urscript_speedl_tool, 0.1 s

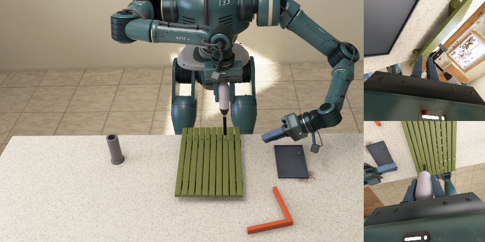R 67 764 1023, 0 100 0, -100 0 7, 34. L 200 916 987, -89 45 7, -44 -80 -40, 12. Base. Camera 988, -5 64 77, 100 9 0

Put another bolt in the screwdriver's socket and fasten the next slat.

speedl(in_tool([0.002, -0.004, 0.018, 0.00, 0.00, 0.00]), a=5) # right
rq_move(254) # right
speedl(in_tool([0.034, -0.001, -0.010, 0.38, 0.12, 1.24]), a=5) # left
rq_move(227) # left
set_base([0.000, 0.000, 0.00])
